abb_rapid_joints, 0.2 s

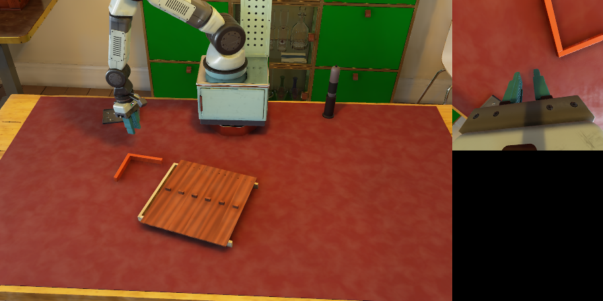R joints 66 46 -2 123 24 18 21, 154 -361 74, 5 12 -99, 93 -37 0, 26. Camera 1525 58 1129, -77 -4 -64, -5 100 -1
MoveAbsJ [66.2,46.0,-2.3,123.4,24.0,17.7,20.7], vmax, fine, tool0;
g_MoveTo 25.9;

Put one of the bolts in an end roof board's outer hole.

MoveAbsJ [71.4,46.3,-1.9,123.3,29.5,17.4,26.9], vmax, fine, tool0;
